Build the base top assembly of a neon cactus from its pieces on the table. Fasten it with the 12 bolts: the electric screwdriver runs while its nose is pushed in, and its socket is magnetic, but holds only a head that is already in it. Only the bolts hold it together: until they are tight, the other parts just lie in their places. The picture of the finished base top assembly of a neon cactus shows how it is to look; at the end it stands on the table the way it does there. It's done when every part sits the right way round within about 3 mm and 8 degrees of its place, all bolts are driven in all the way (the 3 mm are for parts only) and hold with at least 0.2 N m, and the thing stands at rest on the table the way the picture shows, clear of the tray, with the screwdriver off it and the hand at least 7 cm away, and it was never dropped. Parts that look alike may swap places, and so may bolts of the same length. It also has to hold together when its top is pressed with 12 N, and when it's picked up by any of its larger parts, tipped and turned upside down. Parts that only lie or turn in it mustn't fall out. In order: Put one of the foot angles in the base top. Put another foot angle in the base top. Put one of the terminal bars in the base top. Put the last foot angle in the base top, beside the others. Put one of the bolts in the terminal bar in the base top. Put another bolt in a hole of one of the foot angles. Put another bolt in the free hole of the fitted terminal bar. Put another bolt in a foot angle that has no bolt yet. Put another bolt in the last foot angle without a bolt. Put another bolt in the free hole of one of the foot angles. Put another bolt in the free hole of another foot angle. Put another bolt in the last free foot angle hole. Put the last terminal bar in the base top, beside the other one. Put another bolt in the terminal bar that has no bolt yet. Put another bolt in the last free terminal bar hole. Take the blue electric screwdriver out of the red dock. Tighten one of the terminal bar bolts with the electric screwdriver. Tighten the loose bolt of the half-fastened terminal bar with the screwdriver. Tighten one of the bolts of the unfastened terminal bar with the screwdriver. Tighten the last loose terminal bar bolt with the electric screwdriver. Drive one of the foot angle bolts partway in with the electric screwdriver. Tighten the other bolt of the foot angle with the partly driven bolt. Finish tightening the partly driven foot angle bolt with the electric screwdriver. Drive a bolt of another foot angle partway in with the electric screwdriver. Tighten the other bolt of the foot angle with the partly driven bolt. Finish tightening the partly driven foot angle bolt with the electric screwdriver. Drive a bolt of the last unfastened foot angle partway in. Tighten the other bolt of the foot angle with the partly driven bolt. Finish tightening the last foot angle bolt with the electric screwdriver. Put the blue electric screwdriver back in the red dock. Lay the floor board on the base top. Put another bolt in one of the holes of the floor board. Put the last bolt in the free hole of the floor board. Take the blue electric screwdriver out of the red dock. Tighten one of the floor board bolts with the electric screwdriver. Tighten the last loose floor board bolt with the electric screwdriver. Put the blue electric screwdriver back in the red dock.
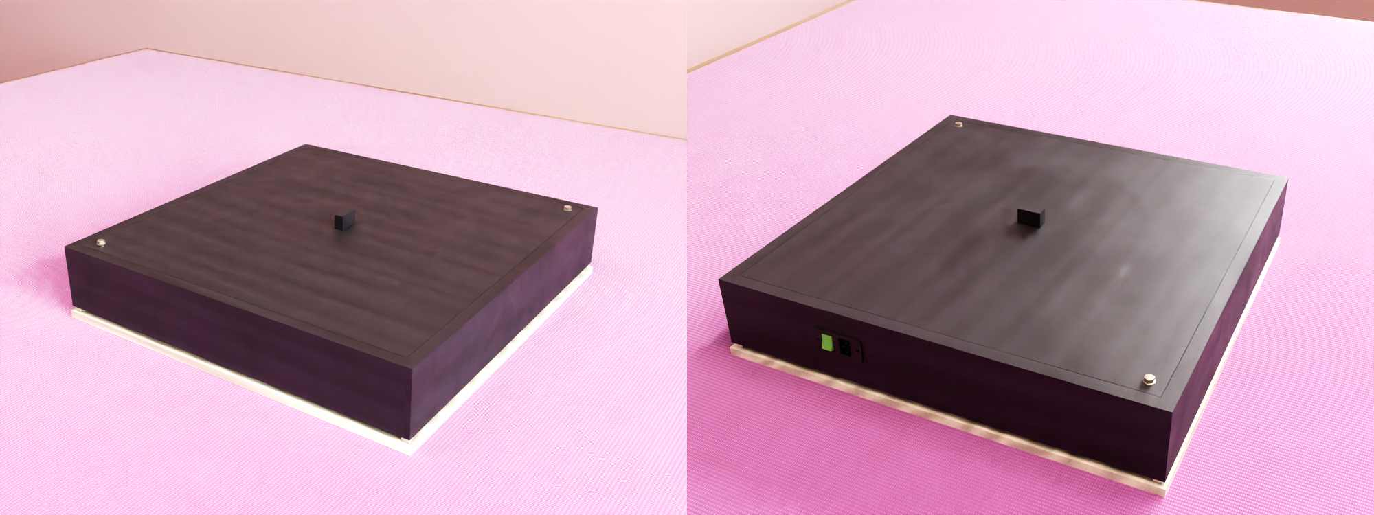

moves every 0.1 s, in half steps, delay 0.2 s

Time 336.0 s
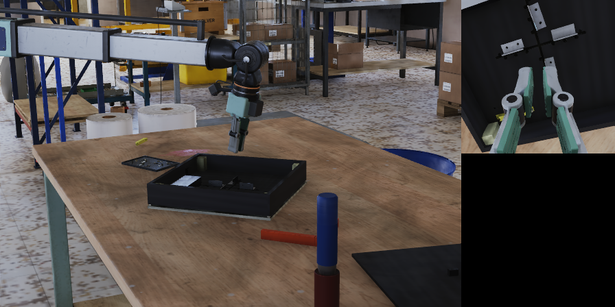C514 R500612713481598510554502584010e488555715

R468504537505452512500
R468504537504452514500
R469504538504452514500
R470502536504450514500
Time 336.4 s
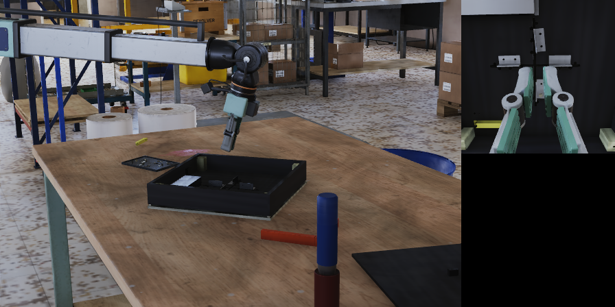C514 R495613719473596507531502595010e488556721

R470504536502450513500
R471504534502450513500
R470504536499450513500
R470504536499450513500
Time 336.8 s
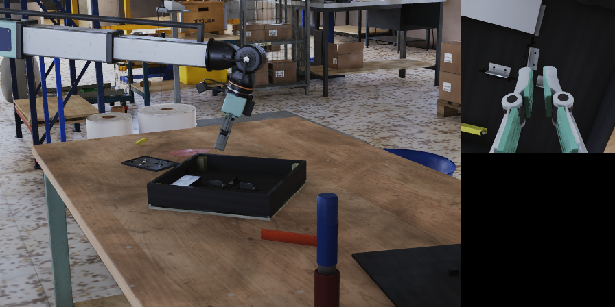C514 R491613724465594500505501600010e487558729

R469502535497452514500
R470502536497452514500
R469502535497452514500
R469504535497450514500
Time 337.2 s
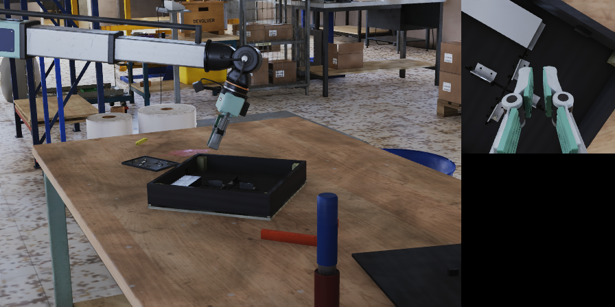C514 R486614730460591490478501598010e485560739

R469504535496450511500
R469504535494450510500
R469504535494450510500
R470504533491450511500
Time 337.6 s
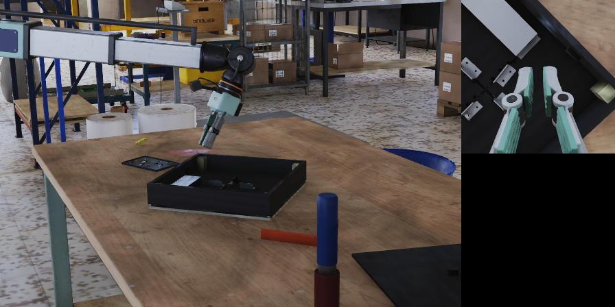C514 R482614735458588477454501589010e482562750

R471504534491450511500
R471504534491452511500
R473504535491452508500
R473506535491452508500
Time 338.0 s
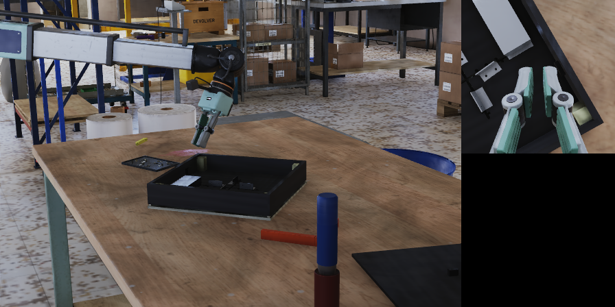C514 R477615740461585463432501573010e475564762

R473504535489450507500
R473504535489450507500
R473502535489450507500
R471504534487450506500
